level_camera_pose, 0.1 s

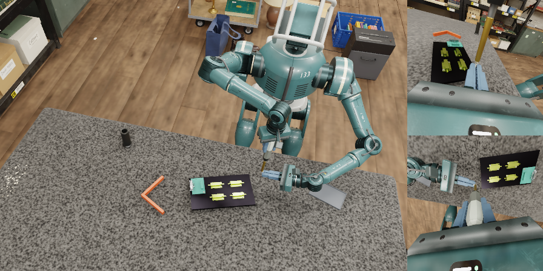R 292 1068 783, 0 100 0, -98 0 -22, 27. L 307 1251 779, -92 21 32, 32 0 95, 2. Base. Camera 1359, 3 79 62, 100 -3 0
R573767446500600500402500478027 L577813445408521532532500595002 B500500500

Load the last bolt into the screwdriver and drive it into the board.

R573767446500600500402500478000 L577812445407521532532500595003
